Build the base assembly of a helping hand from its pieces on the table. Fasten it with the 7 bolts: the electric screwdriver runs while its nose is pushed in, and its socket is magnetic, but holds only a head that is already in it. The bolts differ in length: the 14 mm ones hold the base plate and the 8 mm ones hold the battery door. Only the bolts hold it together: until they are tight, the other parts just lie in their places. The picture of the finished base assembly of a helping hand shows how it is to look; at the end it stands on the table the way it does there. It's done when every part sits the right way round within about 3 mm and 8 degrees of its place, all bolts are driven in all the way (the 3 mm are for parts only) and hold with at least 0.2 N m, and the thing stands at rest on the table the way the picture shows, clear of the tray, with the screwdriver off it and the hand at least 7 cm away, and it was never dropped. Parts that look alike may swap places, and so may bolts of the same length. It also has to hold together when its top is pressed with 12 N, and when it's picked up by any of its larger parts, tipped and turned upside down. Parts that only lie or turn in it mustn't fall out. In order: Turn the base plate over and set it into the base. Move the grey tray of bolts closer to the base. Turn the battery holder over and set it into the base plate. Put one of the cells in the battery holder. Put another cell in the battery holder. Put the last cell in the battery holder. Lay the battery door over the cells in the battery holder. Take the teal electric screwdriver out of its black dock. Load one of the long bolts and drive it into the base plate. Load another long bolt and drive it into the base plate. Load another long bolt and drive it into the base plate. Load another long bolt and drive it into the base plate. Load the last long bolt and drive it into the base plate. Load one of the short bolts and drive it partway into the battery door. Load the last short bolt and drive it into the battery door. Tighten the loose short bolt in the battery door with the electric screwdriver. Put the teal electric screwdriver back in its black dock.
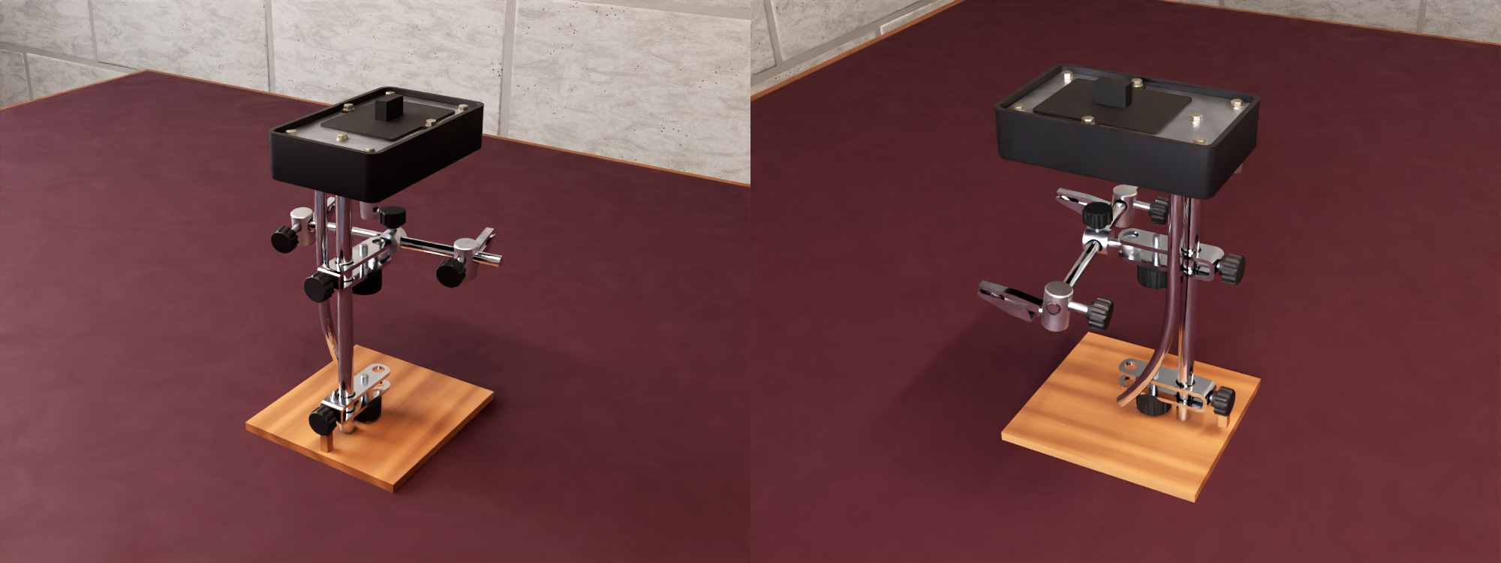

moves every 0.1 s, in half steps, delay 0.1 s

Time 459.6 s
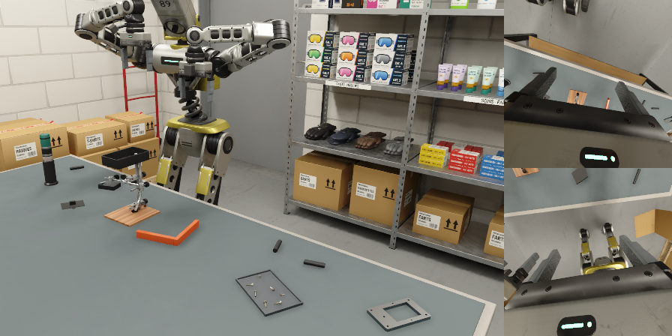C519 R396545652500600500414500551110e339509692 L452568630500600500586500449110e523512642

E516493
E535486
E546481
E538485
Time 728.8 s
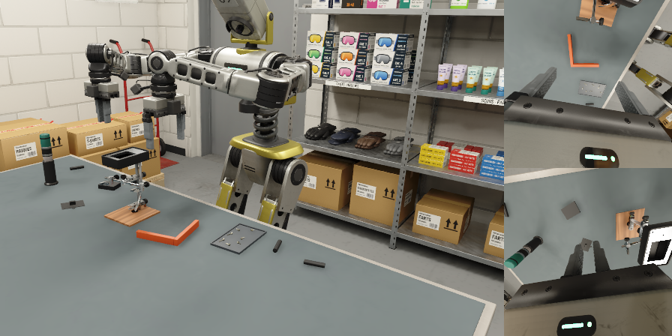C519 R380582597500600500586500448020e386544667 L443581534500600500554500584110e512541521

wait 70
R500502500
R498510504500498500500
R496524509500496500540
R494542516500494500540
R492558521500492500540
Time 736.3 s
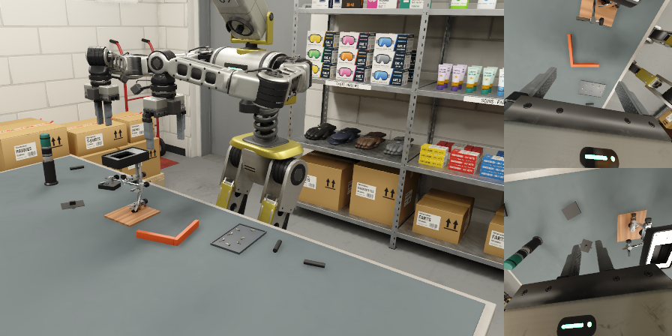C519 R380585598500600500587500450043e386545668 L443581534500600500554500584110e512541521

R488570526500490500526
R488578529500488500500
R489582531500488500500
R489584531500488500500
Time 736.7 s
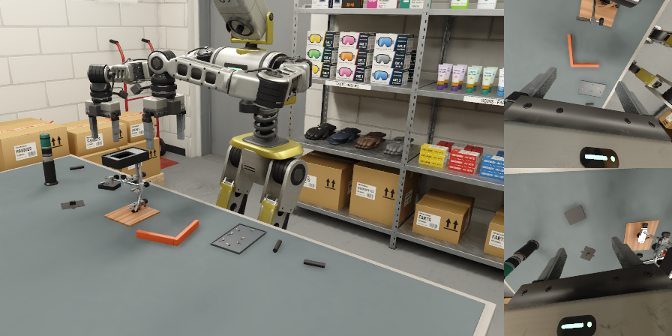C519 R377601604500600500590500457084e386551674 L443581534500600500554500584110e512541521

R489586531500488500500
R486586530500488500500
R486582530501488502500
R488578529501488502500
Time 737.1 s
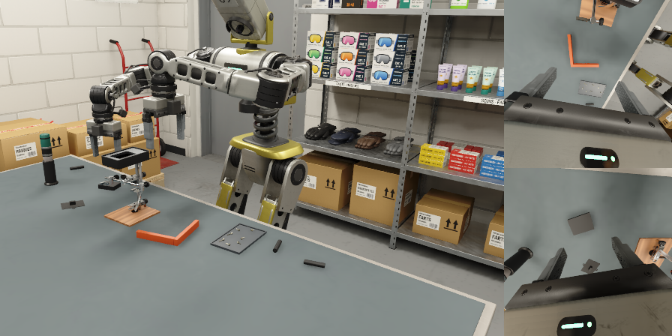C519 R375619610500600500594500465084e388557680 L443581534500600500554500584110e512541521

R491570523498492501500
R494562516498494501500
R496548509
R499536503
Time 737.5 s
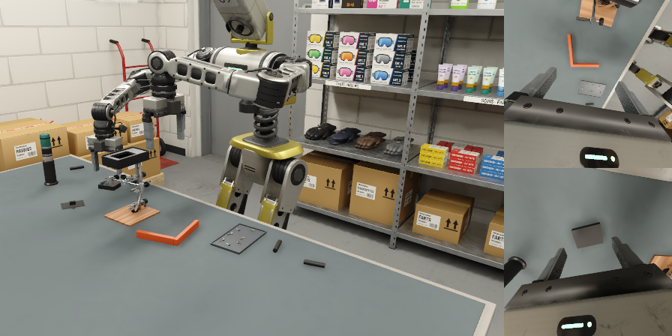C519 R373633615500600500596500471084e389561683 L443581534500600500554500584110e512541521

R500522500
R500512500
hold
R500502500
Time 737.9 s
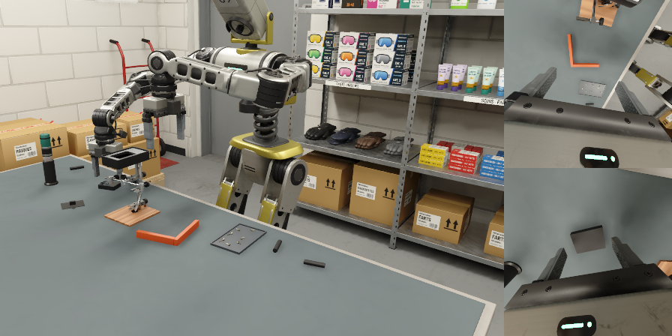C519 R373638615500600500596500471084e390564682 L443581534500600500554500584110e512541521

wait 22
R500502500
R502506499
R503510501502498499500
R503512501
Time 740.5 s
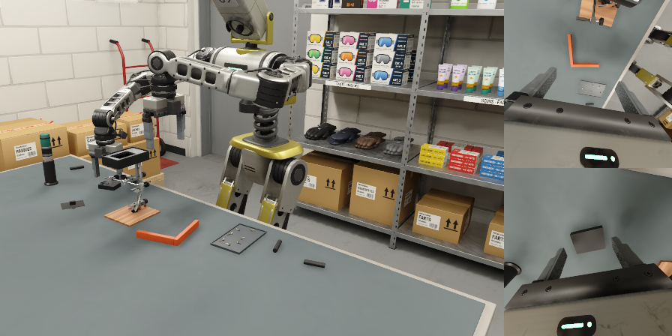C519 R373638615499600500596500471084e390564682 L443581534500600500554500584110e512541521

R500512500
R500512500
R502510499
R502510499
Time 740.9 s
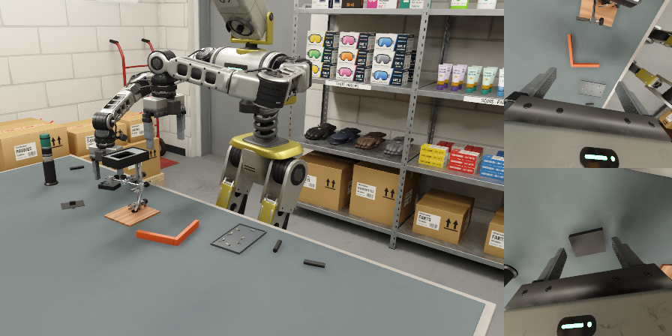C519 R373641615500600501596500472084e390565681 L443581534500600500554500584110e512541521

R500510500
R500510500500498500500
R500510500
R500512500
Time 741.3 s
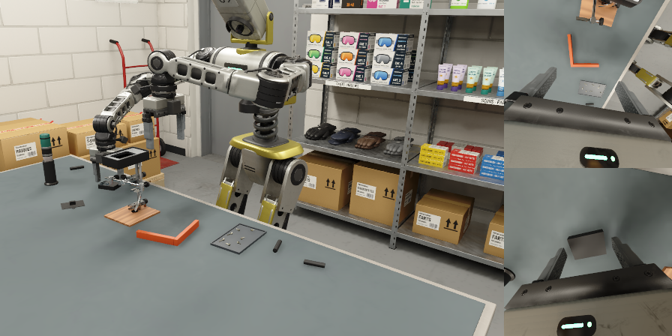C519 R373643615500600501596500472084e391566681 L443581534500600500554500584110e512541521

R500512500
R500510500
R500510500
R500510500
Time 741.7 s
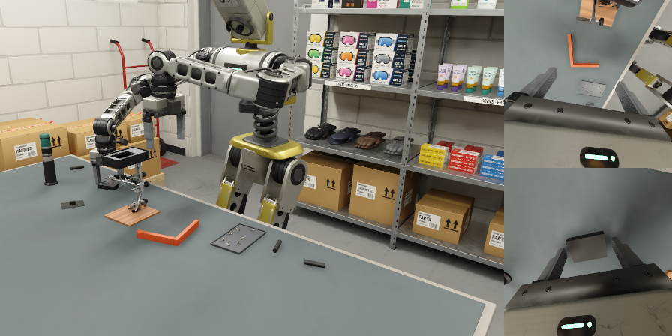C519 R373645615500600501596500473084e391567680 L443581534500600500554500584110e512541521

R500510500
R500510500
hold
R500500500
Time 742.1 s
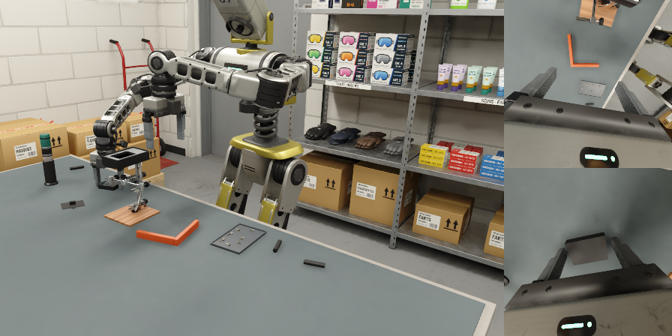C519 R373647615500600500596500473084e391568680 L443581534500600500554500584110e512541521

hold
hold
hold
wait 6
R500500500500500500492
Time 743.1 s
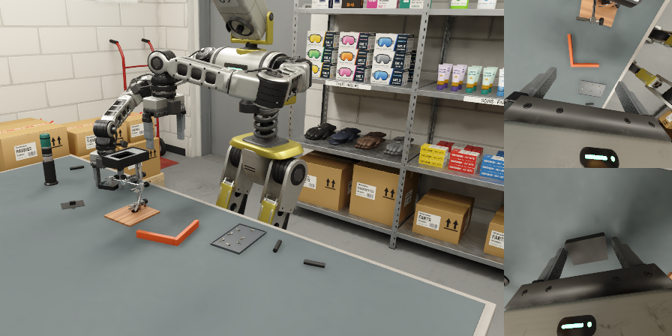C519 R373647615500600501596500473084e391568680 L443581534500600500554500584110e512541521

hold
R500500500500500500492
R500500500500500500492
R500500500500500500492
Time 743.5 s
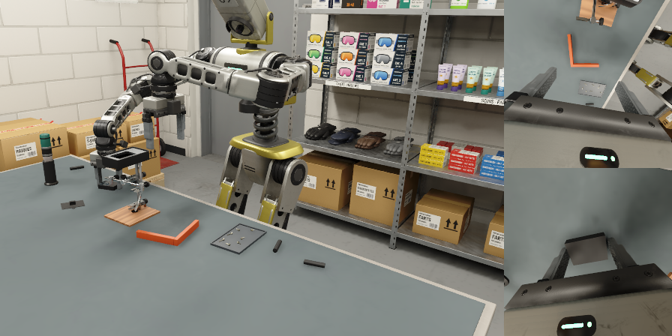C519 R373647615500600501596500473068e391568680 L443581534500600500554500584110e512541521

R500500500500500500492
R500500500500500500492
hold
R500500500500500500492
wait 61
R500498500
R500492500
R500482500
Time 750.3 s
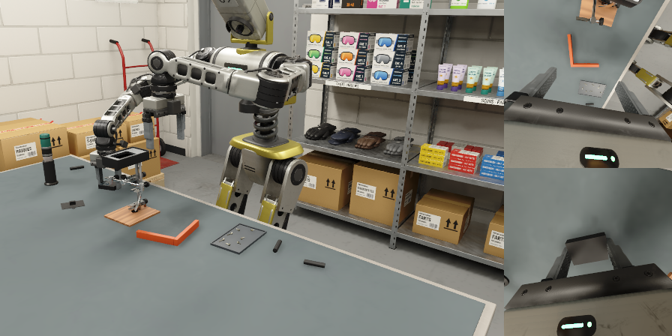C519 R373647615500600501596500473063e391567680 L443581534500600500554500584110e512541521

R502472499497502499500
R508458495494504494500
R519446488490504488500
R530438476484508482500
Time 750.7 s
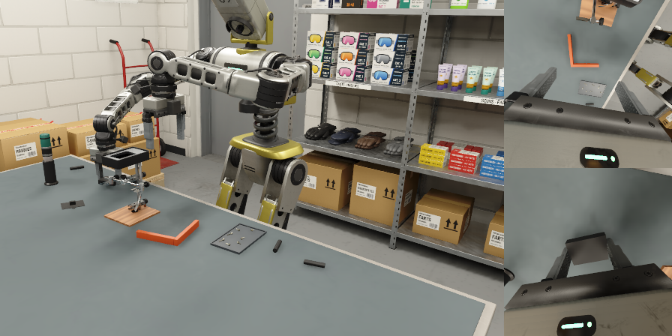C519 R374641614501600498596498471063e391565682 L442581534500600500554500584110e512541521

R539432468479510478500 L500500500501500502460
R545428462476512473500 L500498504506502506460
R550428459473512470500 L499496510512502511460
R553428457472514468500 L499492517520504520460
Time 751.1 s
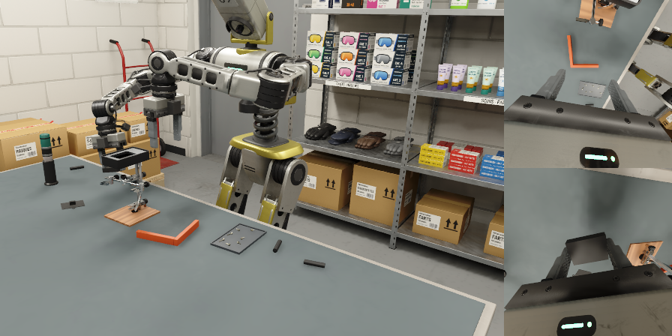C519 R382627608516597483592479466063e390562686 L442581535498600502555499584070e513542521

R553428457473514465500 L497486525529506531463
R553428457473512465500 L499482532539508539500
R555428456476512466500 L498478537543510546500
R556428457476512466500 L498474537546510549500
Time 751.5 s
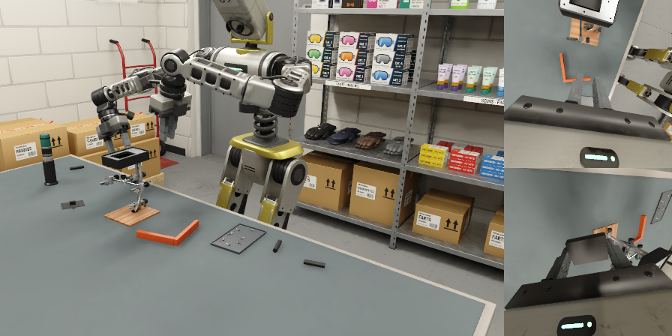C519 R393611599536585462580451465063e391561689 L442579540478595523559494581018e523547519

R556428457476510466500 L498472537547508551500
R553428457476510463500 L499472536545508552500
R555428456476508463500 L501470535543508553500
R555430456476508463500 L502468532543506553500
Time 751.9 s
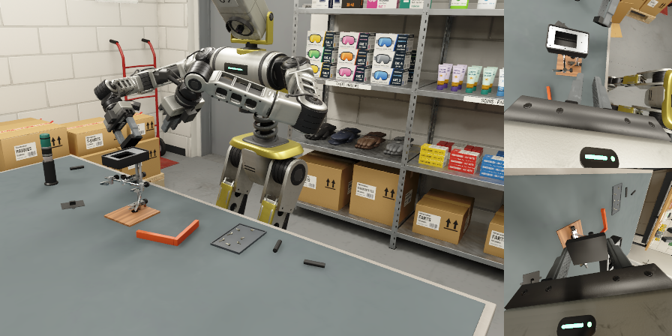C519 R405596590552566446561427470063e391563690 L442573548450569553567492574018e538557519

R556430457478508462500 L502466532542506551500
R557432456478506462500 L503468531541504550500
R557434456479506464500 L501470531537502547500
R557434456479504464500 L493478530531502537500
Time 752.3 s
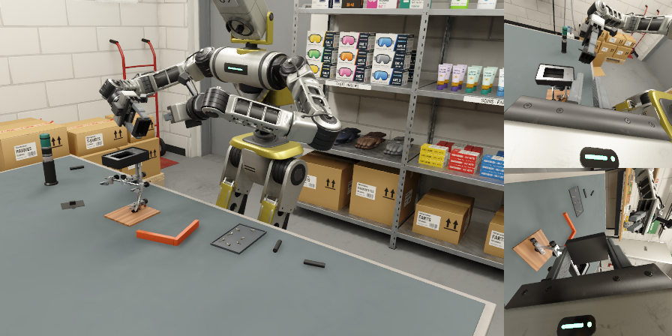C519 R417581580563540434537409481063e392567688 L442566555434527570572496569018e548569524

R556434457478504462500 L487484532522502527500
R550444463480502465500 L481490529511500514500
R542452469483502470500 L481496526
R530464476489502479500 L484500520501500502500
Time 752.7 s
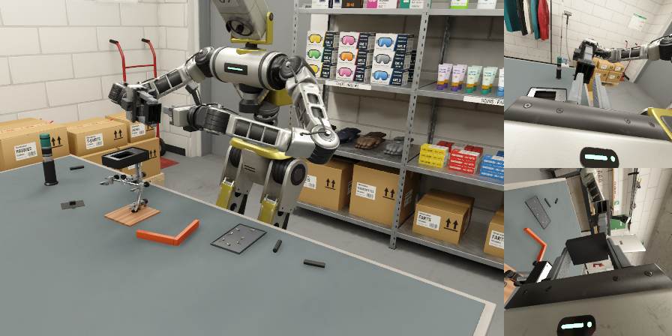C519 R429568572569512428511401494063e395574682 L440562561431501573573500569018e547579530

R519478485494502487500 L489500512
R509490492497500495500 L494500506
hold
R500500500
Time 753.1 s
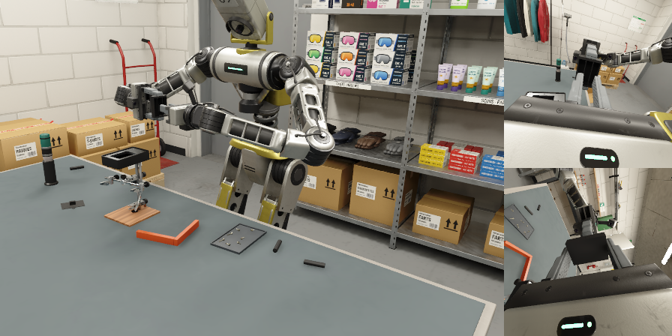C519 R433562568569500427500400500063e396578678 L437562564431500573573500569018e545580530

hold
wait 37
L497500502
L493500504
L492500505
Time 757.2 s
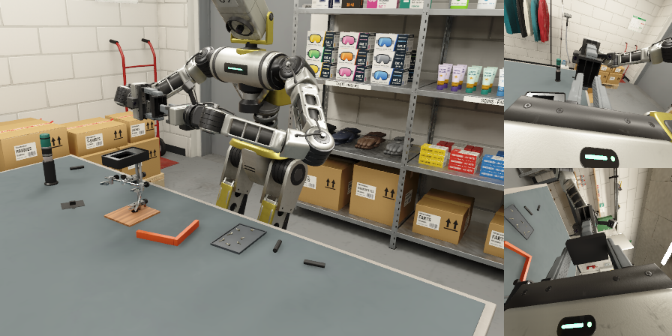C519 R433562568569500427500400500063e396578678 L437562564431500573573500569018e545580530

L492500505
L491500508
L491500508502500499500
L493500507
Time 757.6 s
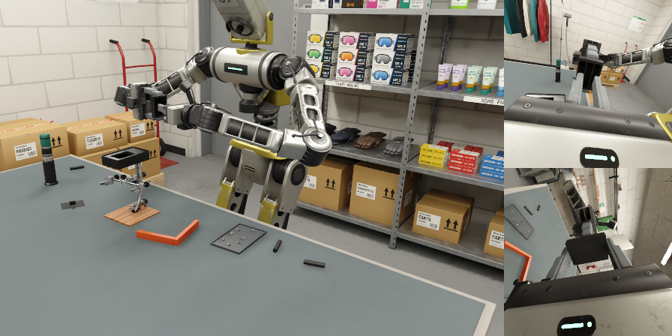C519 R433562568569500427500400500063e396578678 L435562565431500573573500569018e543581530

L492500505
L493500507
L493500507
L493500507
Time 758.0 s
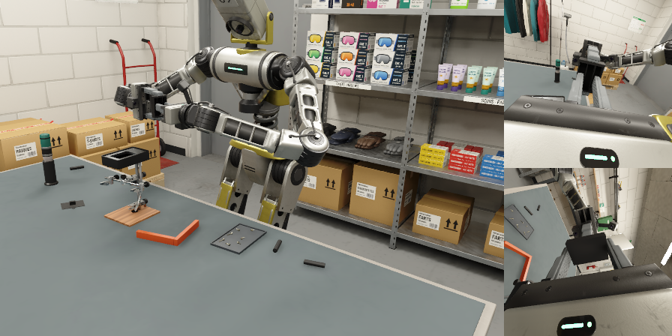C519 R433562568569500427500400500063e396578678 L434562567431500573573499569018e541581530

L493500507
L493500507
L493500507
L493500507
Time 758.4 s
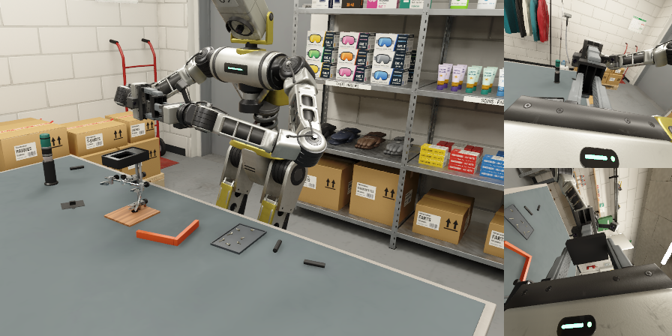C519 R433562568569500427500400500063e396578678 L432562568431500573573500569018e539581530

L494500509
L494500509
L494500506
L500500500
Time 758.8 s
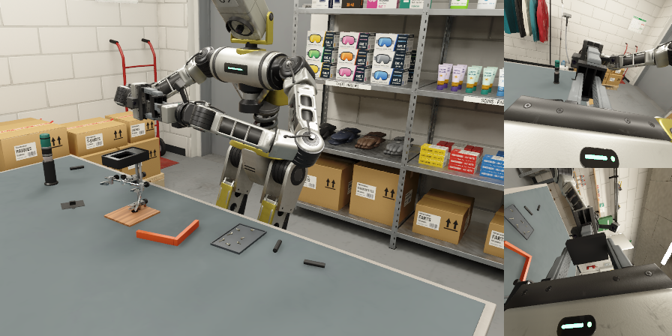C519 R433562568569500427500400500063e396578678 L431562570431500573573500569018e538581530

hold
hold
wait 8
L500500500500500500492
hold
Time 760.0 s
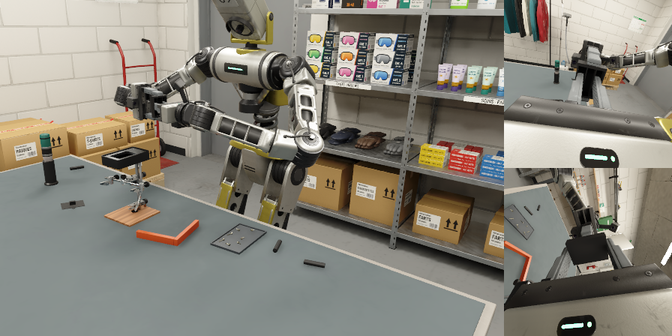C519 R433562568569500427500400500063e396578678 L431562570431500573573500569018e538581530

hold
L499500498500500500494
hold
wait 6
R501500502500500500521
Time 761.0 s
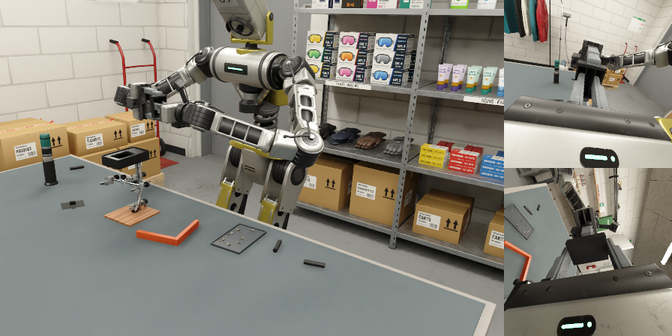C519 R433562568569500427500400500063e396578678 L431562570431500573573500569014e538581530

hold
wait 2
L501500502
R497500502
R493500507
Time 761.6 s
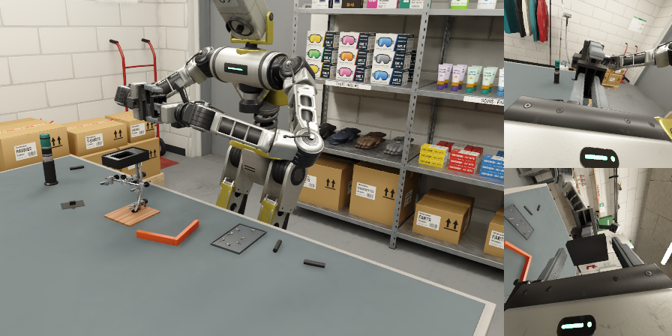C519 R433562568569500427500400500084e396578678 L431562570431500573573500569014e538581530

R484500515
R477500524
R472502527
R475502528
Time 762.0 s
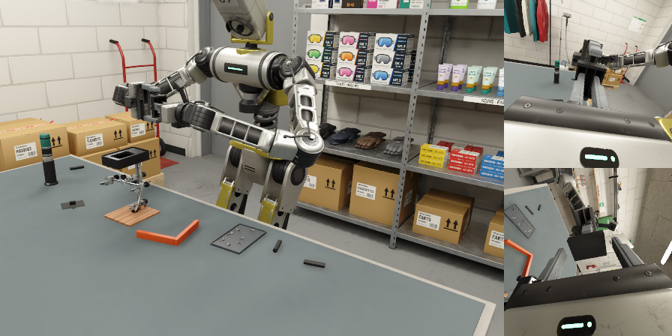C519 R430562571569500427500400500084e396577682 L431562570431500573573500569014e538581530

R480500520
R487498513
R493498507
hold
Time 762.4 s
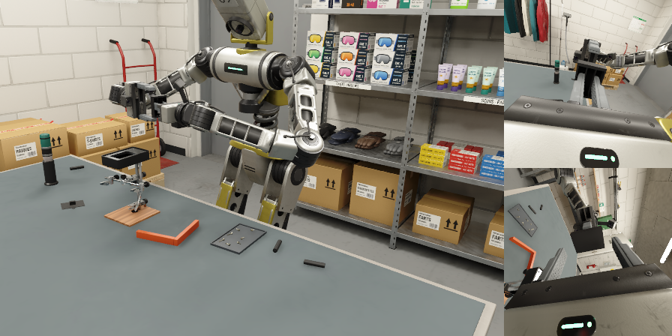C519 R426562576569500427500400500084e397576686 L431562570431500573573500569014e538581530

hold
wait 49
E509500
E531500
E555500
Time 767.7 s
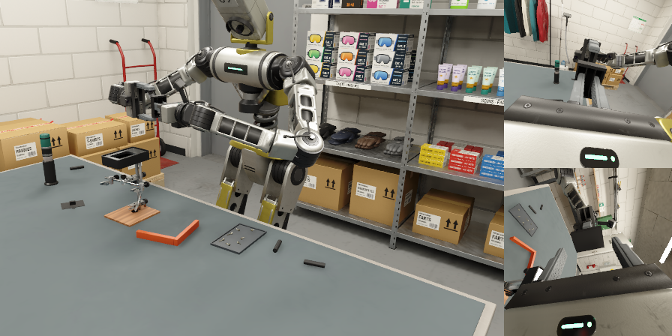C519 R425562576569500427500400500084e397576686 L431562570431500573573500569014e538581530

E565500
E552500
hold
hold
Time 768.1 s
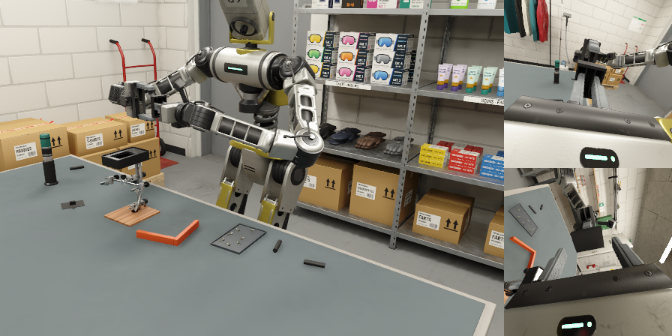C519 R425562576569500427500400500084e397576686 L431562570431500573573500569014e538581530

hold
hold
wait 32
R499500502
R492500507
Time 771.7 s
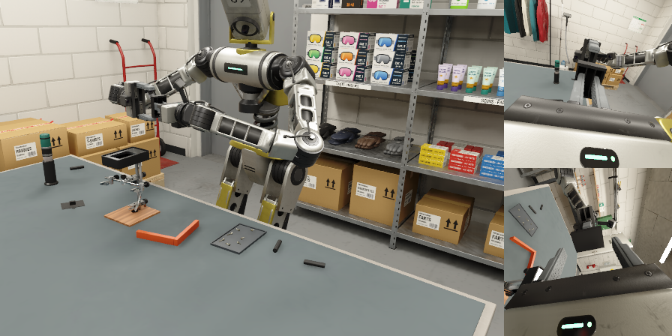C519 R425562576569500427500400500084e397576686 L431562570431500573573500569014e538581530

R486502515499500504500
R479504521498498515500
R474508524495498526500
R472512525492496542500
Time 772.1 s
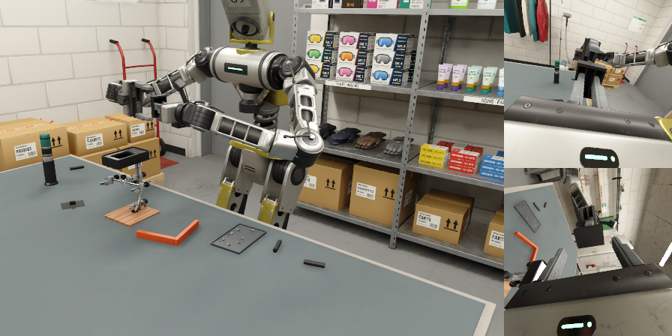C519 R422563579569504428507400501084e396575688 L431562570431500573573500569014e538581530

R474516524489492555500
R477518521489488562500 L501502498498500499500
R478520519488486564500 L500506494489502499500
R478520519488482566500 L497510488477502499500
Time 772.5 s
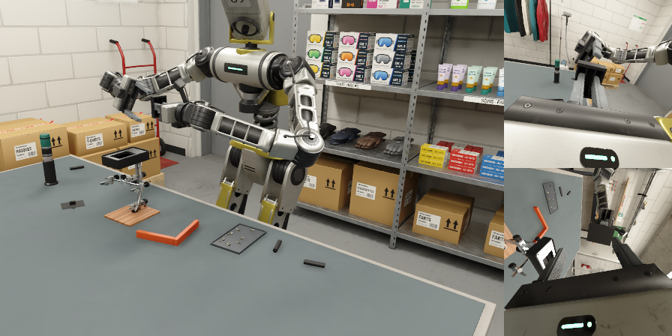C519 R417566584567526431545412510084e394569691 L431562570431501573573500569014e538581530

R477518521490478565500 L488518487462504499500
R475518522492474563500 L478524488445508497500
R475518520493472561500 L469530488432512497500
R475518520493468561500 L464534485427516494500
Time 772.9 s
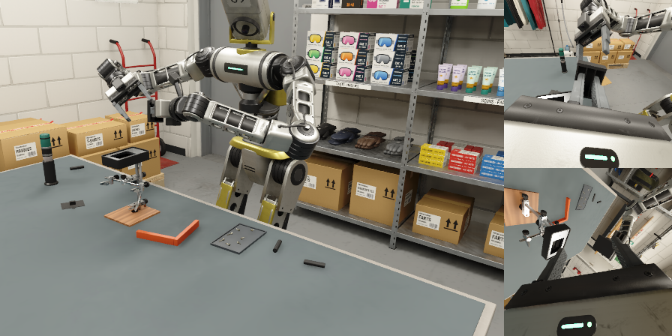C519 R412570589560552439578443527084e392564690 L427566567435525572576521562014e534575526

R477518521494464558500 L464534484427520492500
R476518524498460557500 L464532484427524492500
R473516523499458554500 L466532483428530490500
R473514523501456552500 L468530482431534487500
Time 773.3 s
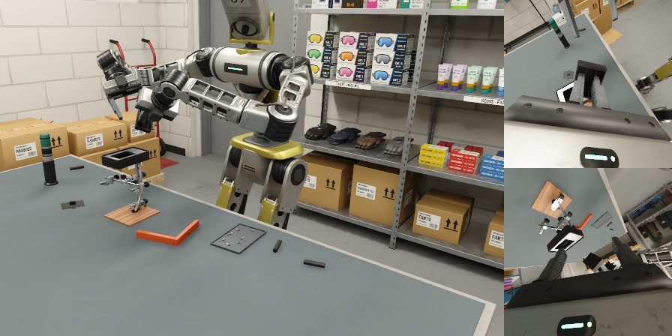C519 R406574593547573451583480551084e390560687 L420574564448563557585542531014e519562523

R473516523505454551500 L468528482435538484500
R475516522506450548500 L468528482438542481500
R475514522507448546500 L470526482441544478500
R474514524511448543500 L471526479447546476500
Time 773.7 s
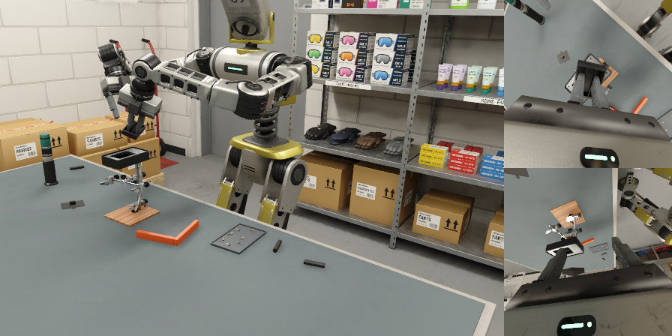C519 R401577598532589468562506578084e388557683 L413580560472590532593535484014e500549528

R472514525514446540500 L472524481451546475500
R472512525517444537500e494476479 L475526485459540475500
R473510523518444532500e492462486 L480528489469530480500
R477510519517450528500e491454492 L489528493481518487500
